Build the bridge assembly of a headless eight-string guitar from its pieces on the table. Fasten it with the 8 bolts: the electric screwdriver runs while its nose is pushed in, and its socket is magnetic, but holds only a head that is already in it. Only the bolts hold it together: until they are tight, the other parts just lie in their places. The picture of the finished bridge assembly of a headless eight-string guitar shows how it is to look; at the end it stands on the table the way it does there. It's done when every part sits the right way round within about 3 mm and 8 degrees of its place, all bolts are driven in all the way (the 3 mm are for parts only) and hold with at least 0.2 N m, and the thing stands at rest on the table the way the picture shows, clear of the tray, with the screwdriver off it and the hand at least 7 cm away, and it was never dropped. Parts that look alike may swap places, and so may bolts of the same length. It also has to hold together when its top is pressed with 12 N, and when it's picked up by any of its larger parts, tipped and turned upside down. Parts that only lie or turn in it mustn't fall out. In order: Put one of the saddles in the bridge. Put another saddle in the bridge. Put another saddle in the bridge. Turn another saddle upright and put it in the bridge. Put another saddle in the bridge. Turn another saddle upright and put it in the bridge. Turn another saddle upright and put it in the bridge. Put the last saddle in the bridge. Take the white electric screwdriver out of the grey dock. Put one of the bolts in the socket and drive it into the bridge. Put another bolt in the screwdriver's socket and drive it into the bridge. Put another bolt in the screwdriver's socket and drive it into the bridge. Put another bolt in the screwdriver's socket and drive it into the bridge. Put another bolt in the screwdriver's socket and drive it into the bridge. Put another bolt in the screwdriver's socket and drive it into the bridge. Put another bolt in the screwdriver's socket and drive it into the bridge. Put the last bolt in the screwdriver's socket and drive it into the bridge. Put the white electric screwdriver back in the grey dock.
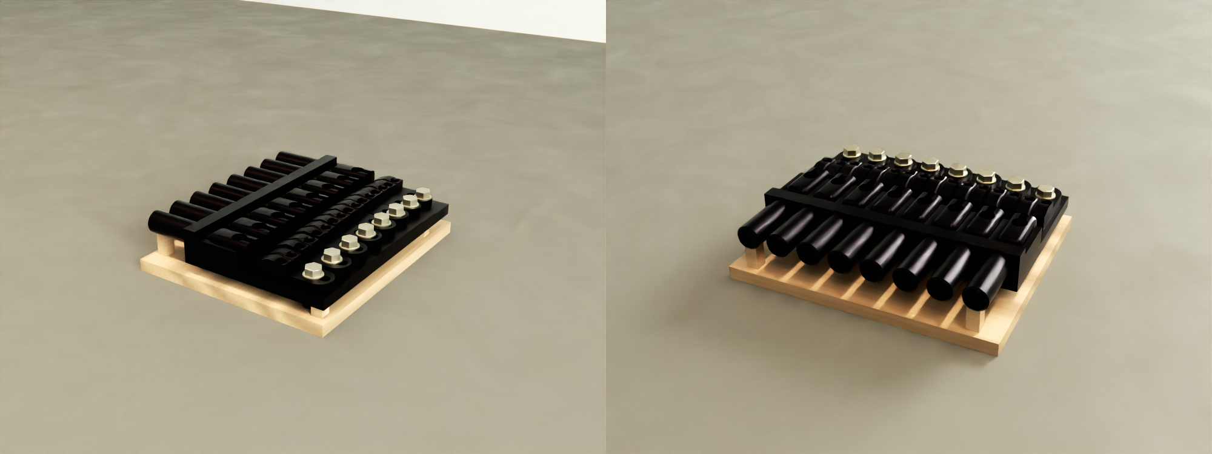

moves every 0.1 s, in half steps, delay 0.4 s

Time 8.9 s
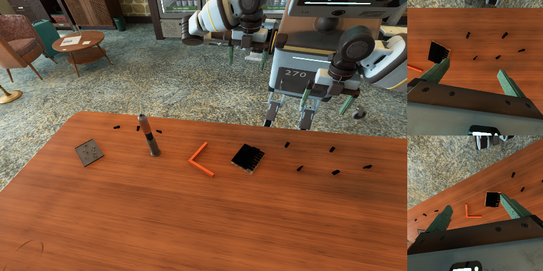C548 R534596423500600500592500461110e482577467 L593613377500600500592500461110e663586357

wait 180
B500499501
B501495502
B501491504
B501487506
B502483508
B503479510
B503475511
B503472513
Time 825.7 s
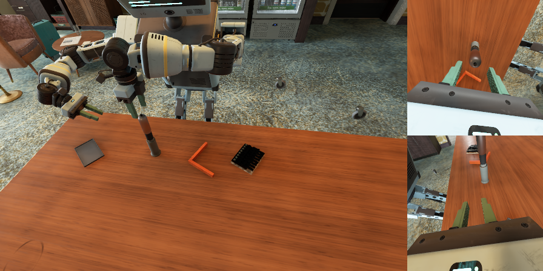C548 R374640409586550487485500401044e321610494 L432616386499600500523500597058e507575401

hold
hold
hold
hold
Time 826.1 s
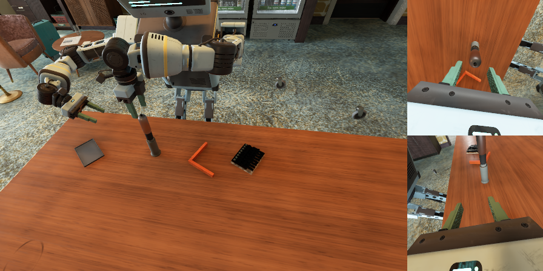C548 R374640409586550487485500401058e321610494 L432616386499600500523500597058e507575401

hold
hold
hold
hold
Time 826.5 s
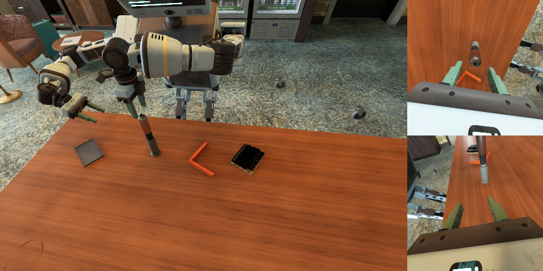C548 R374640409586550487485500401058e321610494 L432616386499600500523500597058e507575401

hold
hold
hold
hold
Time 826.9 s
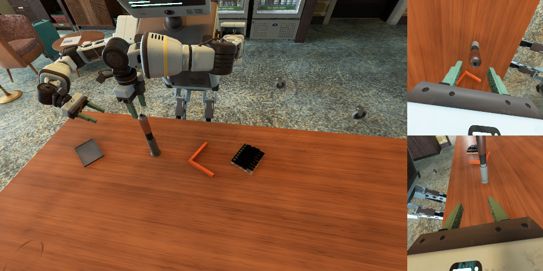C548 R374640409586550487485500401058e321610494 L432616386499600500523500597058e507575401

done
